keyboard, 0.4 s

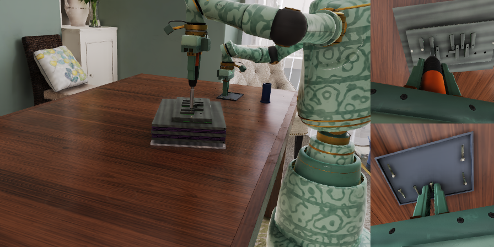R 213 376 1643, 0 100 0, -40 0 -91, 9. L 34 188 1057, 0 100 0, 36 0 93, 30. Base. Camera 391, 1 31 95, 100 -4 0

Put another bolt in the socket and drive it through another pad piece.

L> x30
